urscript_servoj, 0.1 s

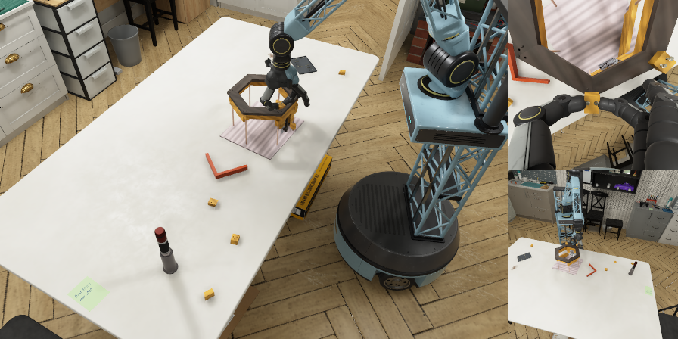R joints -25 27 -16 112 8 45 150, 635 113 221, -4 -4 -100, -83 -56 5, 16, tips 0 -23 158, 30 95 176, 0 16 160, -30 95 176. Torso joints 505. Base. Camera 581 1306 1154, 9 -67 -73, -99 -13 0
servoj([-0.4329, 0.4740, -0.2790, 1.9547, 0.1364, 0.7800, 2.6234])
rq_move(228)
set_thumb([0.000, -0.023, 0.158])
set_index([0.030, 0.095, 0.176])
set_middle([0.000, 0.016, 0.160])
set_ring([-0.030, 0.095, 0.176])
set_torso([0.505])
set_base([0.000, 0.000, 0.0000])

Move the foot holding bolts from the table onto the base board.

servoj([-0.4322, 0.4797, -0.2778, 1.9572, 0.1387, 0.7723, 2.6218])
rq_move(252)
set_thumb([0.000, -0.020, 0.156])
set_index([0.030, 0.096, 0.176])
set_middle([0.000, 0.010, 0.158])
